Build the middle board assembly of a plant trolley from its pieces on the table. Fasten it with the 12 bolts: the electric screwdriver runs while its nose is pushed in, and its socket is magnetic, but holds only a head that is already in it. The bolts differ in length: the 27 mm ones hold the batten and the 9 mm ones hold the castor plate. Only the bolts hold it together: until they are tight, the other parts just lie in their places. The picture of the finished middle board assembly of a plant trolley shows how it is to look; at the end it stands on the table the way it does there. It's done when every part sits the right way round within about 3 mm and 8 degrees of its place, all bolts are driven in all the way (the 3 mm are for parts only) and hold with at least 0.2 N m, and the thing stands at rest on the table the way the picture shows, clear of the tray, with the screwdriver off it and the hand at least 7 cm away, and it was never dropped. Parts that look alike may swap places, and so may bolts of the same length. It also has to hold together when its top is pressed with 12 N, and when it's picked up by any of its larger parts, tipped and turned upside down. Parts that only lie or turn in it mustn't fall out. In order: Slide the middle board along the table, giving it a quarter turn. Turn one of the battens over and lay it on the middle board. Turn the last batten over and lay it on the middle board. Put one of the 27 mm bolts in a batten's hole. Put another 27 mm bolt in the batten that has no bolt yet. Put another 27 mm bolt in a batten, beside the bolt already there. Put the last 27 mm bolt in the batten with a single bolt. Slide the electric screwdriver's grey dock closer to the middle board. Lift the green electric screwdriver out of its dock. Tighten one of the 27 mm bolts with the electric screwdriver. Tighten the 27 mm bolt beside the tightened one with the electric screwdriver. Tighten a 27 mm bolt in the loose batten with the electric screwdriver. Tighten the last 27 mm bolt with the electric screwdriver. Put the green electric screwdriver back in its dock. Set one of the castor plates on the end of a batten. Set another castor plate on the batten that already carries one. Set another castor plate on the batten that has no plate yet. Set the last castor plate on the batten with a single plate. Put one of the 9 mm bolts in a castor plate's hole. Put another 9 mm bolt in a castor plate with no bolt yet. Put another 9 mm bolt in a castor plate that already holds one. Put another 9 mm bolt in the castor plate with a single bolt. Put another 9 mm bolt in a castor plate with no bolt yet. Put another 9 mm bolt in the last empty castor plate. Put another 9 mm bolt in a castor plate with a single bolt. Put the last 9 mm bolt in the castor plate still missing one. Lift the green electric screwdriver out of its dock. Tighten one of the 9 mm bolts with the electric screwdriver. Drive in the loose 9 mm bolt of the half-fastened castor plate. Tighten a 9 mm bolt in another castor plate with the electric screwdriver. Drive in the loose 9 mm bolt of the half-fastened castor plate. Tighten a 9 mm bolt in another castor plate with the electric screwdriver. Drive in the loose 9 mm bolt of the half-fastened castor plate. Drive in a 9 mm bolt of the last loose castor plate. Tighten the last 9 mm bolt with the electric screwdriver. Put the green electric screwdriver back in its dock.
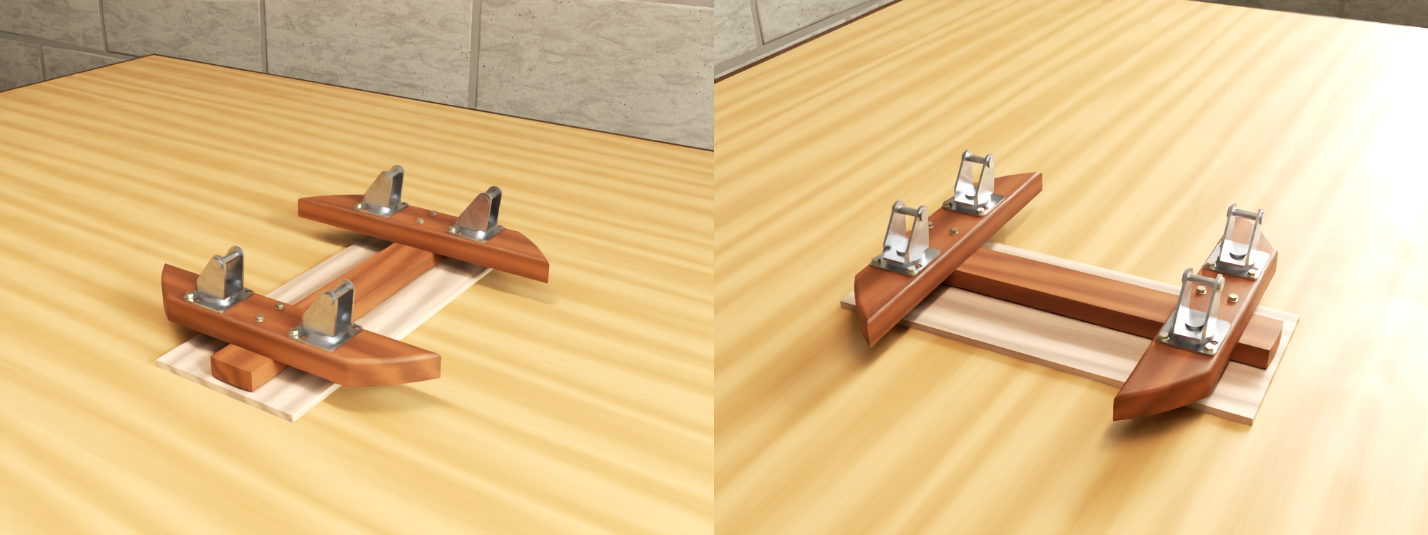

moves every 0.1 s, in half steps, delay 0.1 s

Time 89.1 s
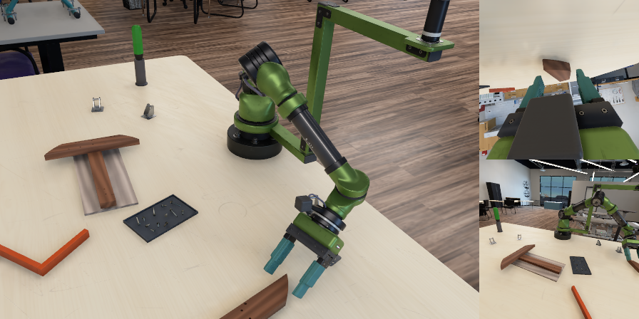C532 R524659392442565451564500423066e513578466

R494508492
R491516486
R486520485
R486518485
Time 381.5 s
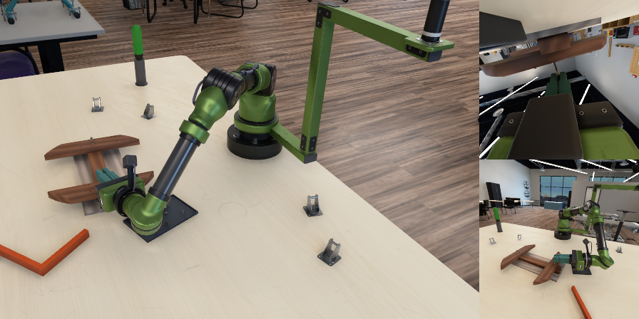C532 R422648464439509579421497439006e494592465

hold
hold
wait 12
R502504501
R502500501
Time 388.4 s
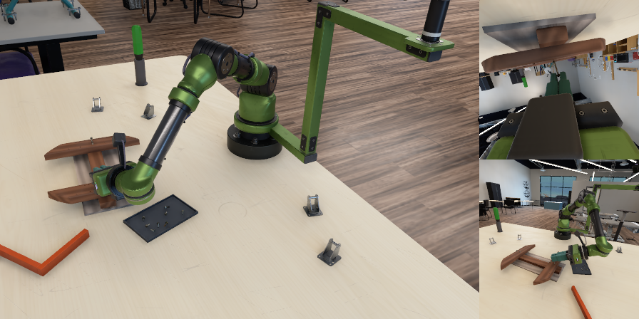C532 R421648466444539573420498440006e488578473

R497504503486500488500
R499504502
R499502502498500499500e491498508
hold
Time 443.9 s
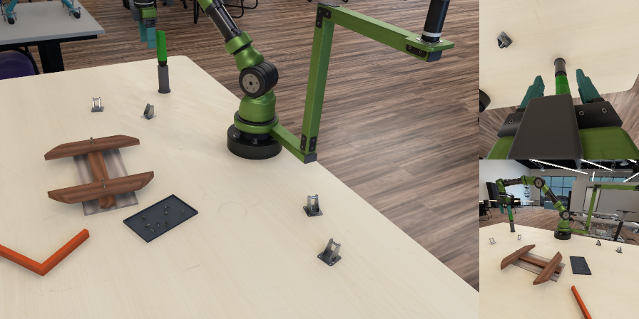C532 R425621628500600501453499588066e474557567

R512506505
R504504501
hold
hold
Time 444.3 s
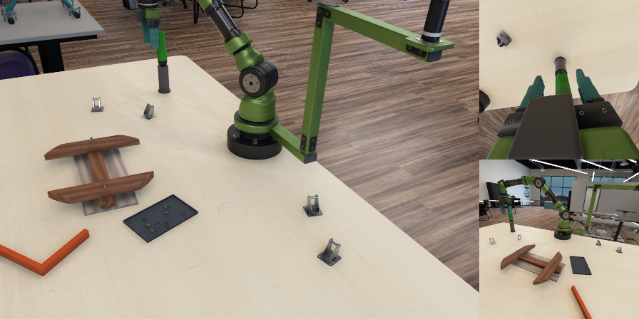C532 R427622629500600501453499588066e474557566

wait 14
R502502501498502499500
R505504504498504499500
R509508508500508500500e493504496
R515514510500514500500
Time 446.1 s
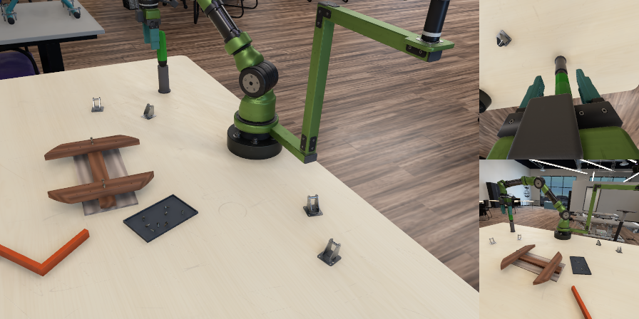C532 R428623629500600500455500589066e473558566

R519518512500518500500e488506492
R525520514500516500500e487506491
R522518511500512500500
R519516509500508500500e493504496
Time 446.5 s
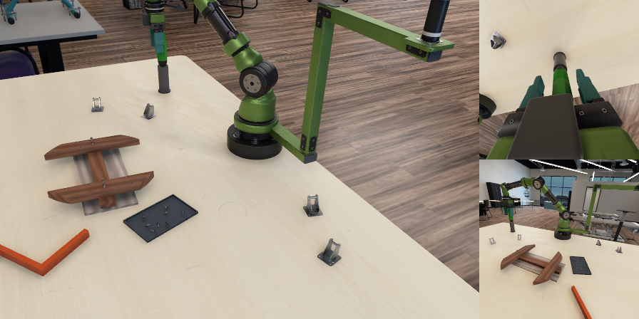C532 R432627632500600500466500594066e471559565

R515512508
R507506504
R504504501
hold
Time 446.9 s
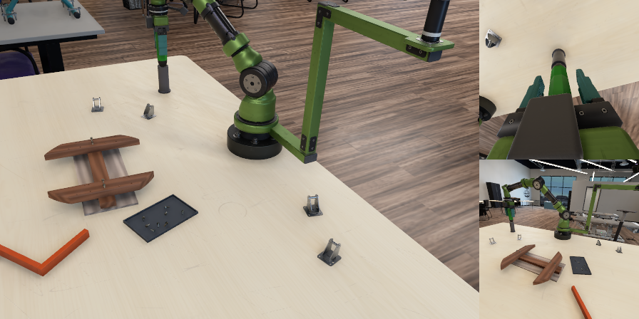C532 R435629633500600500468500595066e470559565

R500500500
R500498500500500500460
R500500500500500500460
R500500500500500500460
hold
R500500500500500500460
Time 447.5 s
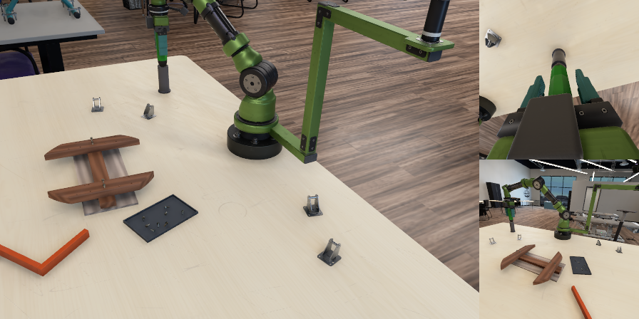C532 R435629633500600500468500595056e470559565

R500500500500500500460
hold
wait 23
R499498502
R499492502
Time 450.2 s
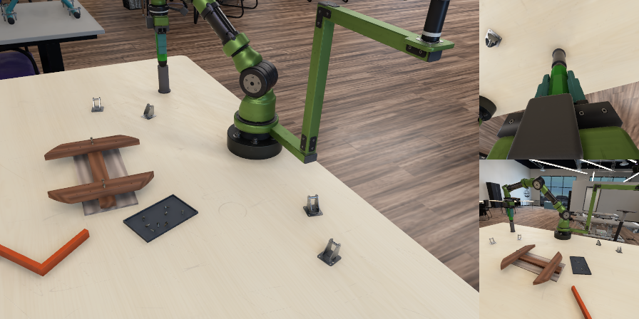C532 R435629633500600500468500595034e470559565

R500482503
R500468503
R502452501
R502444501
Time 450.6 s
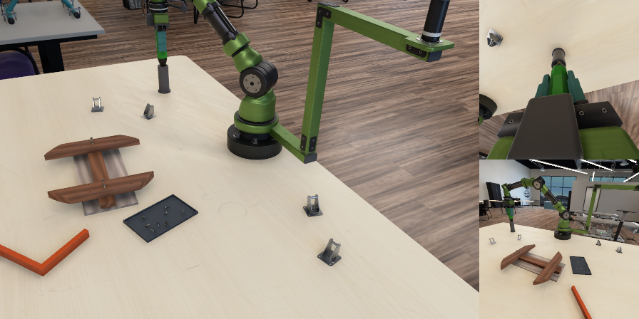C532 R435626633500600500468500595034e471559565

R502442501e504496498
R500442500e495502496
R498440499
R497442497
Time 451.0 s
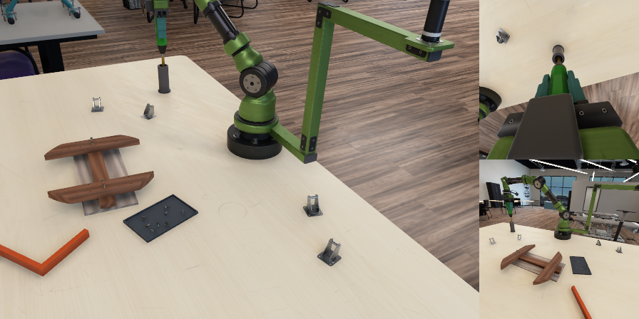C532 R435614634500600500468500595034e472558565

R494446492
R486458477
R477468456
R467482431500498500500
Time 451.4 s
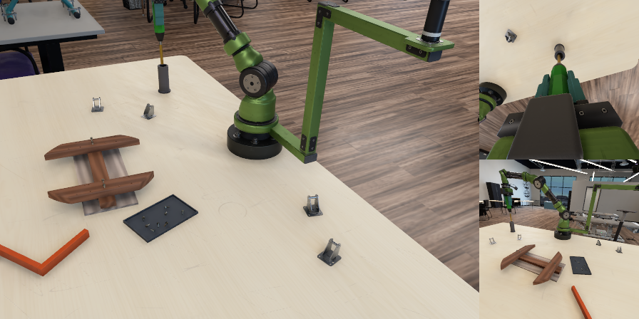C532 R434603631500600500468500595034e473557565

R463492414500496500500
R463498403
R465500400500498500500
R465502400500496500500
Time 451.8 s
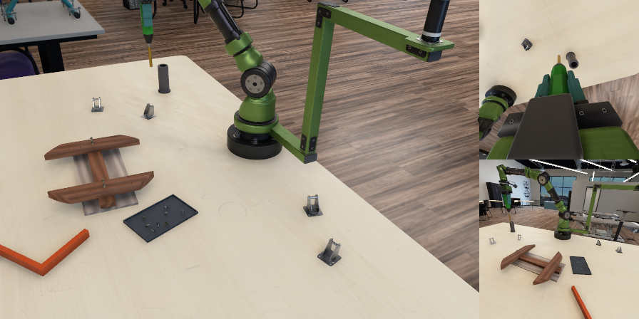C532 R426601613500600500466500594034e474551552

R467502399
R469500398500498500500
R474498400500498500500
R479500399500496500500
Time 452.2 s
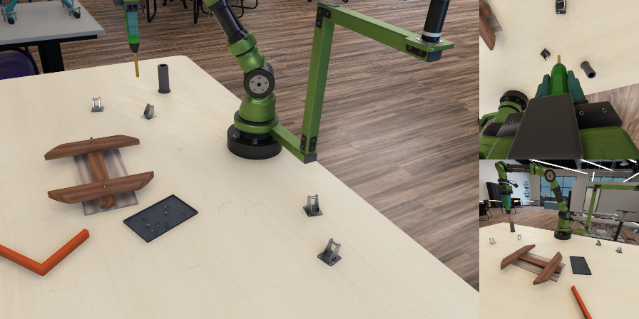C532 R419602591500600501464499593034e478547540

R482500396
R483498395497498500500
R486496395497498500500
R486498395500496500500
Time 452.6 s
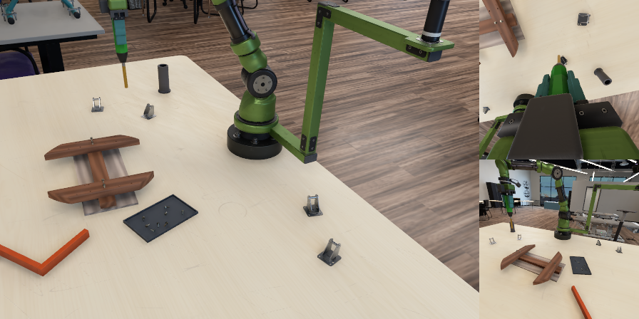C532 R415602568500600501463499593034e484544532

R488498396
R492500397500498500500
R494500398500496500500e511500470
R494500398
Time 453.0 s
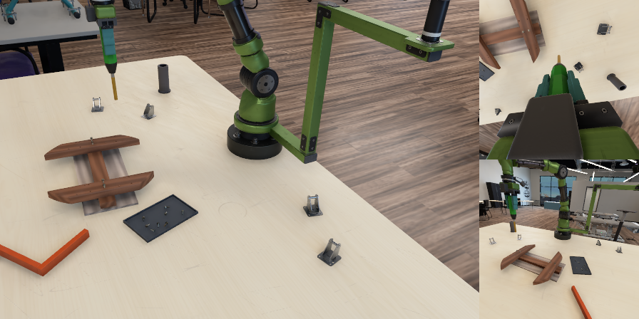C532 R412602545499600501461499592034e488542527

R498500397499498502500
R503500394497498500500
R507502395498496499500
R512502396500496500500
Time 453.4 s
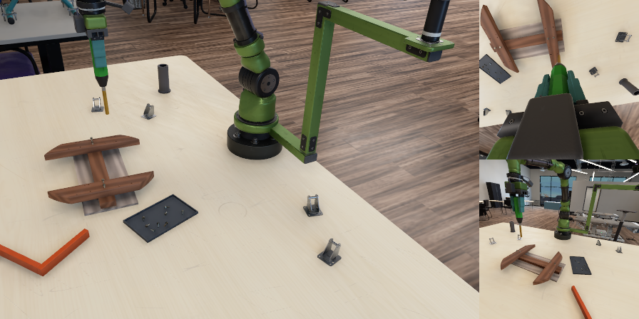C532 R412602522499600500459499591034e490543521

R513500397
R516498397500498500500
R517500395500496500500
R520502392
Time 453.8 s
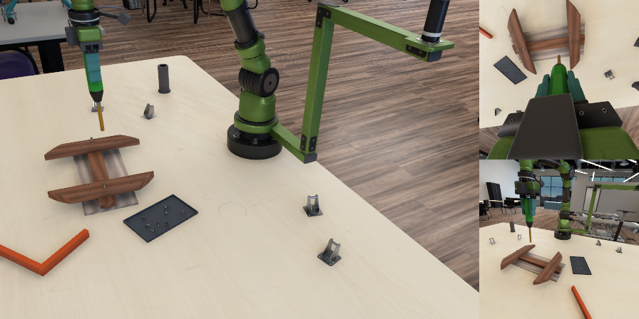C532 R414603500499600501457499590034e491544515

R523504395499498502500
R525506399499496502500e503514460
R523508411
R519514426498498499500
